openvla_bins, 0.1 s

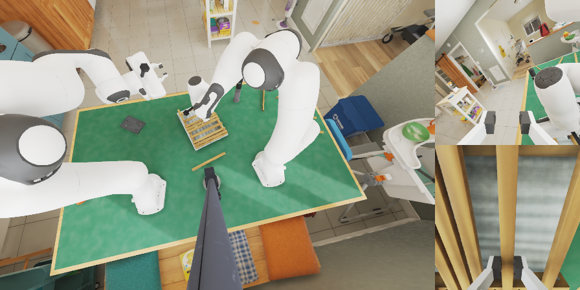R -113 -216 977, 0 36 93, -47 -82 32, 14. L -259 -348 681, 85 -49 19, 46 87 20, 30. Camera 887, 0 -36 -93

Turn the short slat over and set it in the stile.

128 128 128 128 128 128 94 128 128 128 128 128 128 97
